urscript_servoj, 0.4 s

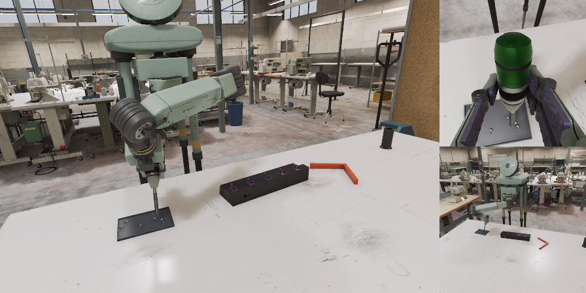R joints -27 105 96 92 43 110 125, 590 -140 134, -64 15 -75, 22 98 1, 37. Torso joints 602. Base. Camera 1264 -204 429, -87 36 -34, 40 92 -6
servoj([-0.4730, 1.8291, 1.6760, 1.5982, 0.7512, 1.9163, 2.1852])
rq_move(177)
set_torso([0.602])
set_base([0.000, 0.000, 0.0000])

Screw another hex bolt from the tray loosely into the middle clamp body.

servoj([-0.4703, 1.8149, 1.6846, 1.5993, 0.7675, 1.9068, 2.1879])
rq_move(212)
